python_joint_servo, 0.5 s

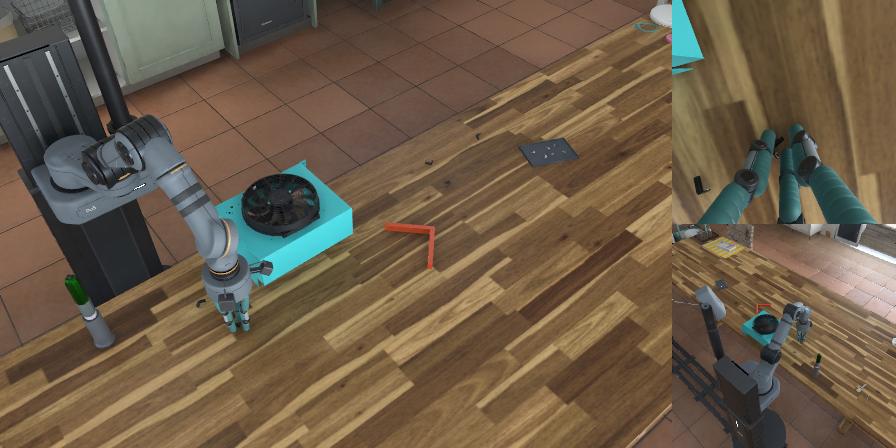R joints -21 11 45 91 -14 52 57, 615 124 20, -1 0 -100, 87 49 -1, 20. Torso joints 661. Base. Camera 1436 -143 1205, -57 39 -72, 59 80 -4
arm.servo_j([-0.364, 0.199, 0.781, 1.585, -0.237, 0.912, 0.991])
arm.gripper.move(0.020)
torso.move(0.661)
base.move(0.000, 0.000, 0.000)

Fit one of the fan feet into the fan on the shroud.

arm.servo_j([-0.366, 0.204, 0.794, 1.595, -0.226, 0.878, 0.998])
